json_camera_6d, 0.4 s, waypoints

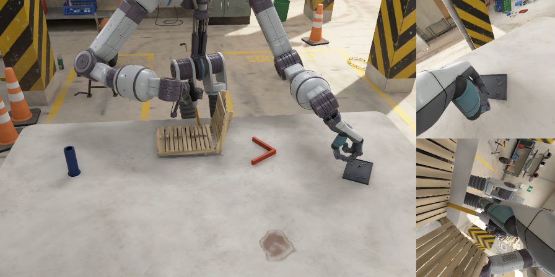R 0 -186 1759, 90 8 43, -39 -30 87, 0, tips 85 117 98, 31 59 101, 7 50 88. L 530 86 1564, -6 92 40, -99 -2 -10, 0, tips 24 -49 133, 28 -65 135, 9 -55 84. Base. Camera 966, 0 -84 -54
{"right": {"position": [0.000, -0.186, 1.759], "rotation": [-0.198, 0.951, 0.238, -0.390, -0.300, 0.871], "gripper": 0.000, "thumb": [0.085, 0.117, 0.098], "index": [0.031, 0.059, 0.101], "middle": [0.007, 0.050, 0.088]}, "left": {"position": [0.530, 0.086, 1.564], "rotation": [0.088, 0.403, -0.911, -0.994, -0.017, -0.104], "gripper": 0.000, "thumb": [0.024, -0.049, 0.133], "index": [0.028, -0.065, 0.135], "middle": [0.009, -0.055, 0.084]}, "base": [0.000, 0.000, 0.000]}

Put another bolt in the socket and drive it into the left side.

{"right": {"position": [-0.040, -0.201, 1.758], "rotation": [0.045, 0.980, 0.192, -0.308, -0.169, 0.936], "gripper": 0.000, "thumb": [0.083, 0.118, 0.098], "index": [0.032, 0.058, 0.097], "middle": [0.007, 0.052, 0.083]}, "left": {"position": [0.429, 0.077, 1.566], "rotation": [-0.291, 0.236, -0.927, -0.896, -0.407, 0.177], "gripper": 0.000, "thumb": [0.025, -0.052, 0.131], "index": [0.029, -0.062, 0.134], "middle": [0.009, -0.055, 0.084]}, "base": [0.000, 0.000, 0.000]}
